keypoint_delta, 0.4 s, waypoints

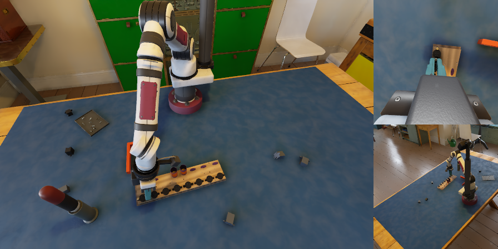R -144 573 187, -16 98 -13, -28 8 96, 6. Camera 614, -2 77 64, 100 3 0

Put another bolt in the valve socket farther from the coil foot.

R500503500498501506502500494
